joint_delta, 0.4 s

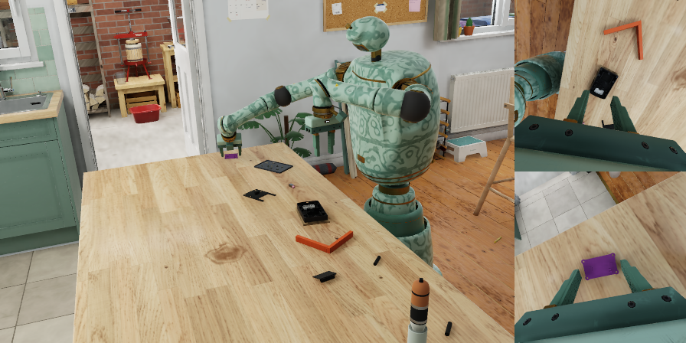R joints 79 40 -84 53 89 -111 -22, 576 -490 785, -14 -52 -84, -97 26 0, 72. L joints 119 60 -95 117 142 -117 11, 441 270 1012, 0 0 -100, 100 8 0, 39. Torso joints 258. Base. Camera 1084 1703 1566, -26 -89 -37, -95 30 -6

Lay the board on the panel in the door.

R493501502492490519487500
